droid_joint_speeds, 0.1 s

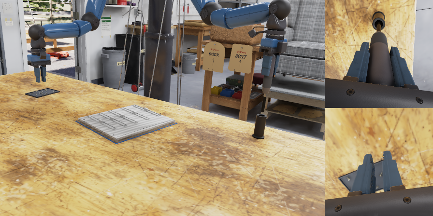R joints 3 16 72 1 -88 98, 533 -240 867, 0 1 -100, 98 -19 0, 17. L joints 72 39 64 0 -103 0, 260 762 1025, 0 0 -100, -95 32 0, 31. Torso joints 810. Base. Camera 1426 1058 1244, -79 -52 -32, -56 83 5

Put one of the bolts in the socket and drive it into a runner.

[0.00, 0.00, 0.00, 0.00, 0.00, 0.00, 0.82, 0.01, 0.01, 0.03, 0.00, -0.03, -0.01, 1.00, 0.000, 0.000, 0.000, 0.00]
